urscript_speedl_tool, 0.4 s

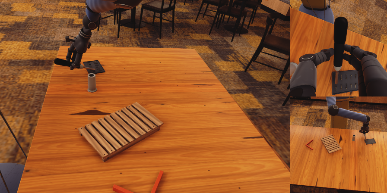R -336 634 1124, -41 91 -1, -38 -16 91, 23, tips 0 -23 175, 15 22 177, -15 22 177. Base. Camera 708, 6 58 81, 100 -10 0

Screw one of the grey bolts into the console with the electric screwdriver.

speedl(in_tool([-0.045, -0.001, 0.000, 0.00, 0.00, 0.00]), a=5)
rq_move(241)
set_thumb([0.000, 0.000, 0.000])
set_index([0.000, 0.000, 0.000])
set_middle([0.000, 0.000, 0.000])
set_base([0.000, 0.000, 0.000])
